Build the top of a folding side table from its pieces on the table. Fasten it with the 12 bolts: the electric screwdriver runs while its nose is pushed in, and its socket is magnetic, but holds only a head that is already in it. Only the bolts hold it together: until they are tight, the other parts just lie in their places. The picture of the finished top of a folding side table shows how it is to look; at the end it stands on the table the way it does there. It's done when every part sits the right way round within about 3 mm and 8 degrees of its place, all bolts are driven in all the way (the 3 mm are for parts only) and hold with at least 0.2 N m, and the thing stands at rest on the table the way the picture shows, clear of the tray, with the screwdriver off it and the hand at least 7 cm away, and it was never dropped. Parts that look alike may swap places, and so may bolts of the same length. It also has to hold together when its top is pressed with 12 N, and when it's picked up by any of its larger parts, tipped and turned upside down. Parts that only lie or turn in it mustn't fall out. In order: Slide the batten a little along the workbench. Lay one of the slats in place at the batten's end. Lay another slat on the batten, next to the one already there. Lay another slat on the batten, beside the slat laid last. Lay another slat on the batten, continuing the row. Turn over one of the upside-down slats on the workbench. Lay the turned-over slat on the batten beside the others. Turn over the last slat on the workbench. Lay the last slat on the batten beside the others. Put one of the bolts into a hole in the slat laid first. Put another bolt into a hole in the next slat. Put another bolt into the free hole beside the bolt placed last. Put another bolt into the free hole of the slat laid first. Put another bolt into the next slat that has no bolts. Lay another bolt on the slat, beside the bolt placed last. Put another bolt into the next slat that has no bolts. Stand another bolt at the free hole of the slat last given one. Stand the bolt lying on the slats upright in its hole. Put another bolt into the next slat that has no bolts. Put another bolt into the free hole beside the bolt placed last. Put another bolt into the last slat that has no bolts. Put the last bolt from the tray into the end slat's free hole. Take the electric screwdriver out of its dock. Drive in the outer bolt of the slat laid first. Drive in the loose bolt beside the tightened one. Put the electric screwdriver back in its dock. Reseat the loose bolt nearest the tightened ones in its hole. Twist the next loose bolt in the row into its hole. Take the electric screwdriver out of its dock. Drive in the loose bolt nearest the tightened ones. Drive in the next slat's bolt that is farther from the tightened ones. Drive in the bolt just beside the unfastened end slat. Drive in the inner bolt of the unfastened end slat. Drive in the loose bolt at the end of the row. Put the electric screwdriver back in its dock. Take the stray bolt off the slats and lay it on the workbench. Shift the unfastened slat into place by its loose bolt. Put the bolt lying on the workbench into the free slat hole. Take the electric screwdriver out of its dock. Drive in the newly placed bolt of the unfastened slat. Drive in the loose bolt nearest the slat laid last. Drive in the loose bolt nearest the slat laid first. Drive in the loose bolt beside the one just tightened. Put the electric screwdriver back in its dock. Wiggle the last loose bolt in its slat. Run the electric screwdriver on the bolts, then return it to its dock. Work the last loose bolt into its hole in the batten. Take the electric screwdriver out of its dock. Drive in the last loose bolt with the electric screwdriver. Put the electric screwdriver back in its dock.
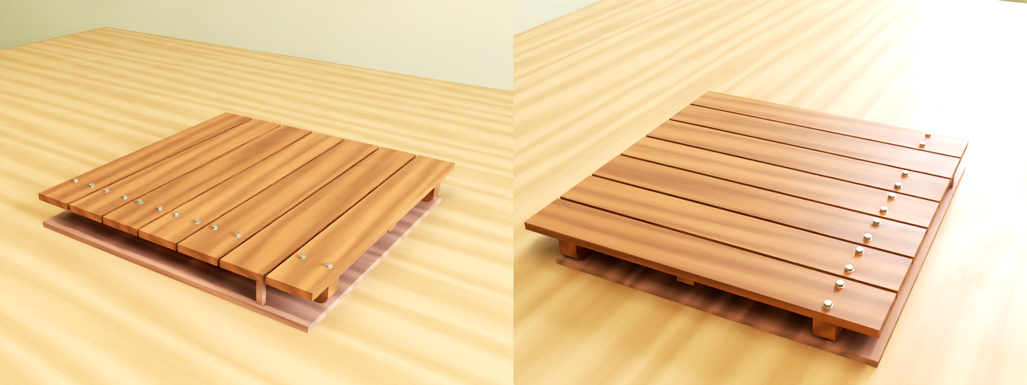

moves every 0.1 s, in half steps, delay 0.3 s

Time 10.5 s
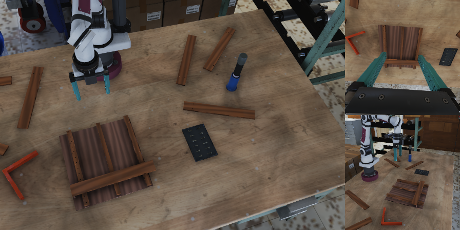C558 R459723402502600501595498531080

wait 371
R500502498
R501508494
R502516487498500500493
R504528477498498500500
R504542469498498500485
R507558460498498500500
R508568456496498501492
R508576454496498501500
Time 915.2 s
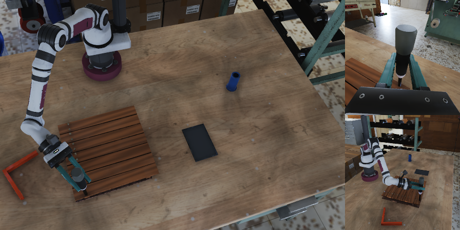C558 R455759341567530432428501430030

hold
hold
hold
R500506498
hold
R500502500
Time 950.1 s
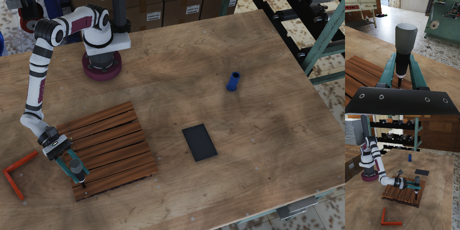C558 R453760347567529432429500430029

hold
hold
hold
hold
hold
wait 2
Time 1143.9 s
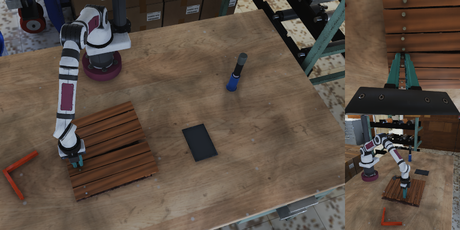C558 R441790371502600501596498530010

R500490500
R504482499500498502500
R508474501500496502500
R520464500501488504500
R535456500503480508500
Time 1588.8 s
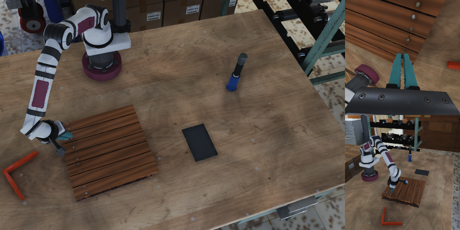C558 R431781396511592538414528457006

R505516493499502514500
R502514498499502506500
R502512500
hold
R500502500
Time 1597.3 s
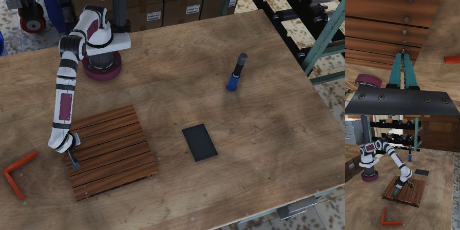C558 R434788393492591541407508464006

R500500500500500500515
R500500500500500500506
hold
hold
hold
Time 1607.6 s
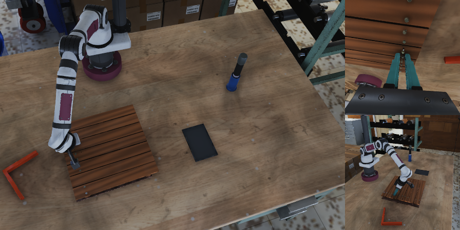C558 R434788393492591541407508464012

R546484496499488486508
R566486496500482480500
R587490498501474473505
R600494500499470470500
R608496503498470468505
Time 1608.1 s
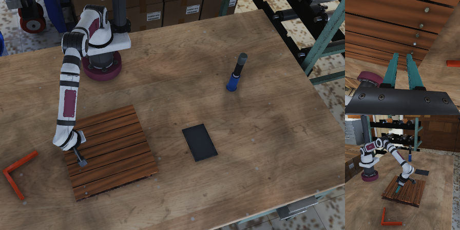C558 R444783392497592540412517455020

R611496506500470465500
R612496510499470464505
R611492517498470464500
R611490520498470464506
R610490525498470464500
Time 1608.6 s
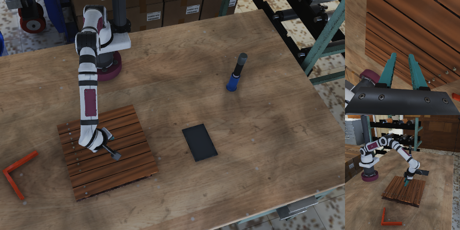C558 R472782394512590541437539432035

R610490525498470464505
R609488529498472464500
R608484533499472464505
R604482538498472464500
R603484542497472462505
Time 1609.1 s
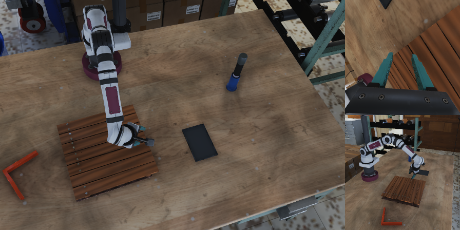C558 R502779401528585545474552419046

R600484545497474462500
R598482547497474462505
R597480552497474462500
R595478556497474462500
R592478559497476462500
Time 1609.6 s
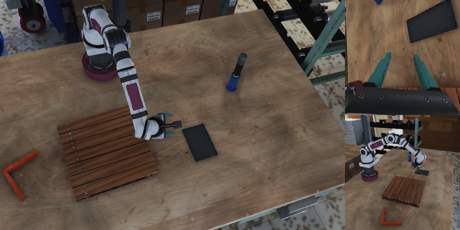C558 R529775413542574552514552416061

R590478561497478460503
R589476565499478460500
R585476568499478460500
R582476571497480460500
R580474573497482460500
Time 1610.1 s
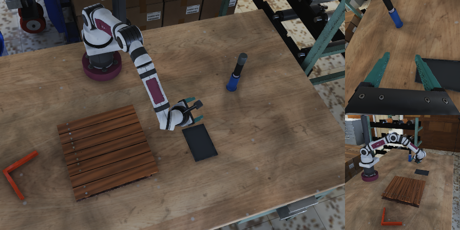C558 R554769429552559562549538422064

R579474575499484460500
R575476578499484460500
R566482573498488464500
R559486567499490470500
R549492558500494478500
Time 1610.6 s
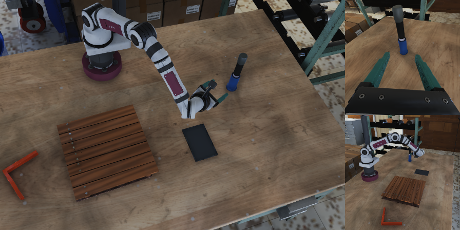C558 R576762450558541570572514432064

R539498546499496486500
R526502532501498492500
R516504521
R508504511
hold
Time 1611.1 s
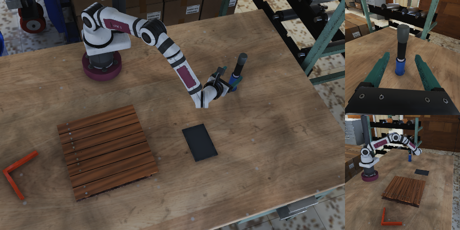C558 R588760464560531574577500437064

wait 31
R500500500500500500496
R503502504
R508506511500500500488
R516510523
R524514532
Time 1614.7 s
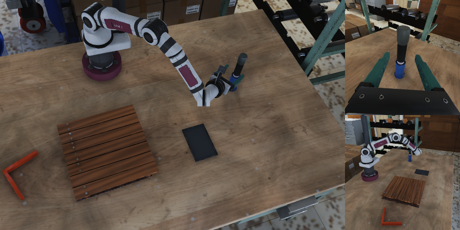C558 R589761465561530574577500437064

R527516536
R524516534
R522512531
R518508523500502500503
R513506516
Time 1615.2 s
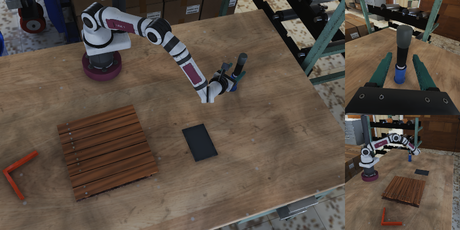C558 R594764473560530574577500437052

R508504511500500500496
R505502507
hold
R500500500
R500500498500500500460
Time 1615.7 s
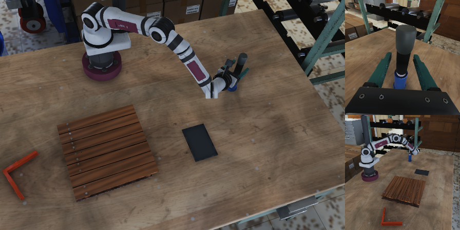C558 R598766478560530574577500437051

R500500500500500500460
R500500500500500500464
hold
hold
hold
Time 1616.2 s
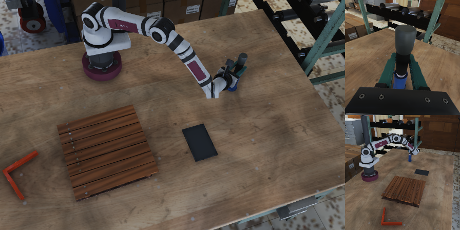C558 R598766478560530574577500437030

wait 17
R500496500
R500488500
R500474500
R502462500
R502450500
R500438500
R500432500
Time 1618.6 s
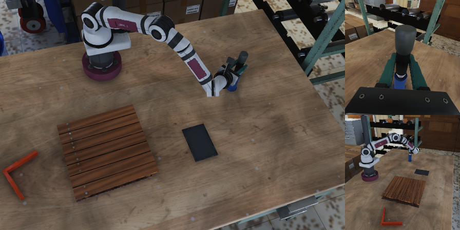C558 R598761478560531574577500437030

R500432500
R499436494500502498500
R495440483500504498500
R488452468500506500500
R483464450502510500500
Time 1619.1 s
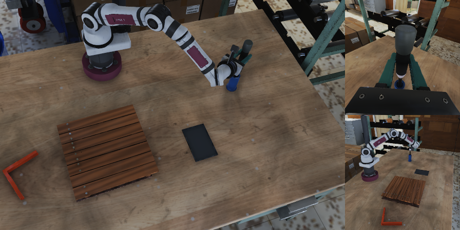C558 R598744478561531573577500436030

R475476431502514500500
R467484417500516500500
R457492406500520500500
R452498403500522500500
R448500406500520500500
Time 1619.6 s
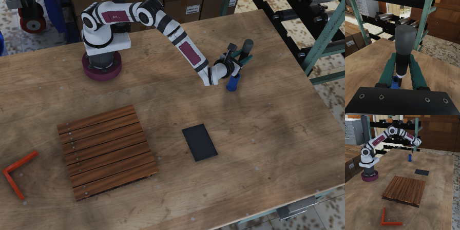C558 R592735462568530566570500428030

R445500408500520500500
R441502409500522500500
R435502412498522500500
R430500417498522502500
R427502420500522502500
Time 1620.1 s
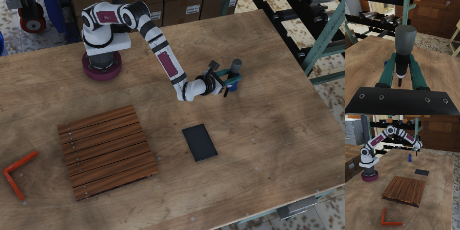C558 R578735436581529551553500416030

R423502422500522500500
R421500425500524500500
R418500429500524500500
R415502432500522502500
R409504437500522502500
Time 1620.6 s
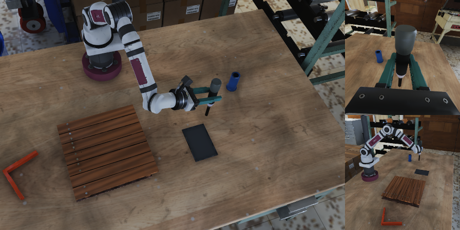C558 R558735414590530533534500406030

R406504442500524500500
R405504444500524500500
R405504448500524502500
R402504455500524502500
R401504459500524500500
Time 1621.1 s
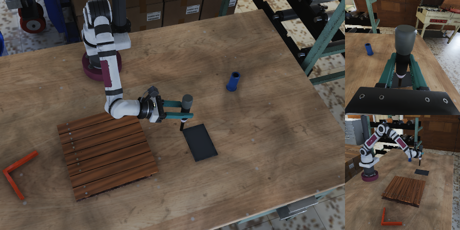C558 R531736396595530510510500401030

R400506465500524500500
R397508468500526500500
R396508474500526500500
R393508479500526502500
R392510485500526502500
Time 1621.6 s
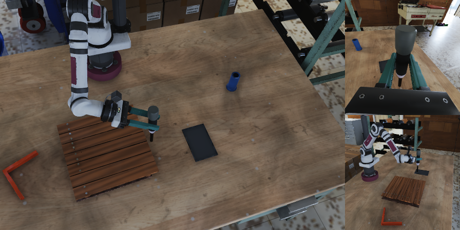C558 R506737386595530490489500401030

R393512491500526500500
R392512497500526500500
R392512501500526502500
R392512507500526502500
R393512513500526500500
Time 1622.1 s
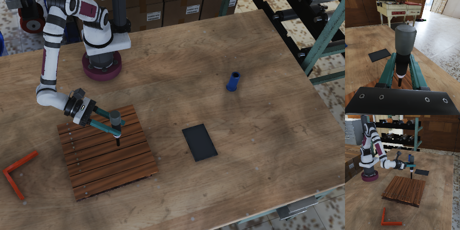C558 R477740382589530467465500406030

R398514519500526500500
R406516519500526502500
R420522521502522502500
R436528520502516500500
R456530514500512500500
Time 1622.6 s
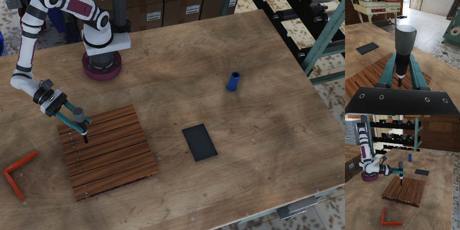C558 R448743385578530445443500418030

R473528509500508500500
R487524506
R496518503
R500508500
hold
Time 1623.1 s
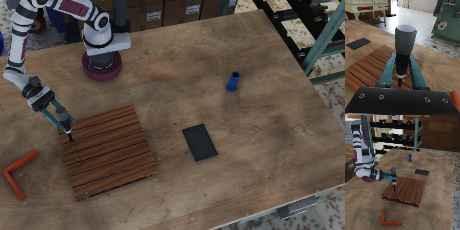C558 R438751389573530438435500424030

hold
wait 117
R500502500
R500506500
R498510502
R499516504
